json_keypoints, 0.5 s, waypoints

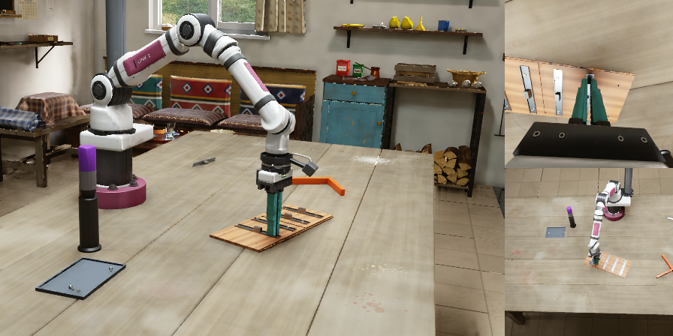R 462 -121 785, 1 0 -100, -31 -95 -1, 5. Camera 752 -1339 1242, -26 93 -25, 96 28 4
{"arm": {"points": [461.6, -121.0, 904.8, 466.3, -108.9, 784.9, 458.6, -132.3, 784.7]}}

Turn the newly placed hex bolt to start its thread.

{"arm": {"points": [461.7, -120.0, 903.8, 465.7, -110.1, 783.8, 459.5, -129.1, 783.7]}}
